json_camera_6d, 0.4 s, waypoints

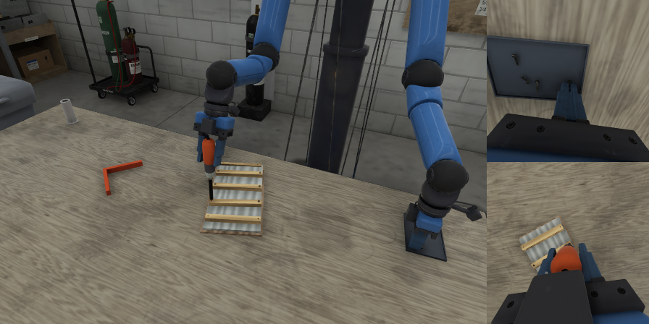R -93 -8 853, -17 95 27, -92 -25 29, 39. L 455 214 827, 0 82 58, -45 52 -73, 2. Base. Camera 665, 1 -82 -58
{"right": {"position": [-0.093, -0.008, 0.853], "rotation": [-0.343, 0.198, -0.918, -0.924, -0.248, 0.291], "gripper": 0.039}, "left": {"position": [0.455, 0.214, 0.827], "rotation": [0.893, 0.257, -0.369, -0.450, 0.517, -0.728], "gripper": 0.002}, "base": [0.000, 0.000, 0.000]}

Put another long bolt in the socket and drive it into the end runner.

{"right": {"position": [-0.093, -0.003, 0.856], "rotation": [-0.349, 0.203, -0.915, -0.921, -0.254, 0.295], "gripper": 0.001}, "left": {"position": [0.454, 0.216, 0.827], "rotation": [0.893, 0.258, -0.369, -0.450, 0.521, -0.725], "gripper": 0.000}, "base": [0.000, 0.000, 0.000]}
